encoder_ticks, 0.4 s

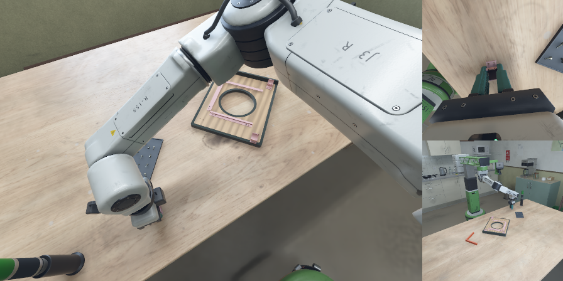R joints 12 88 -120 101 -99 61 11, 659 239 23, -1 0 -100, 99 -16 0, 21. Torso joints 404. Base. Head -31 59. Camera 500 160 549, 44 -27 -86, -52 -85 0
2183,3044,684,3197,922,2745,2173,21,404,0,0,2048,1692,2721

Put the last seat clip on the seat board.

2209,3100,726,3243,971,2776,2192,16,404,0,0,2048,1692,2721
